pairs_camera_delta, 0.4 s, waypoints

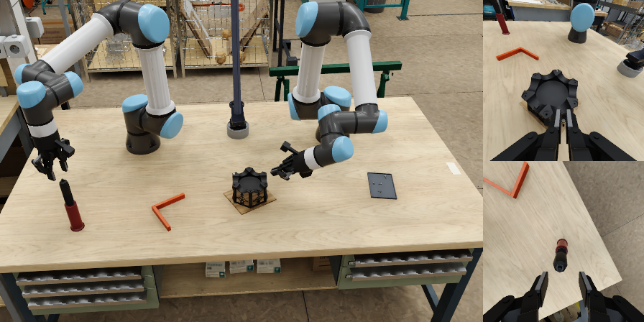R -586 28 1451, 2 79 61, -45 55 -70, 46. L 129 34 1632, -70 26 67, 38 -66 65, 6. Camera 1168, -1 -79 -61

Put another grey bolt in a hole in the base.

R: position x=+0 y=+1 z=+0 rotation rx=+0.0 ry=+0.2 rz=-0.2 | L: position x=-90 y=+13 z=-15 rotation rx=+1.0 ry=-6.3 rz=+11.9 grip=+1
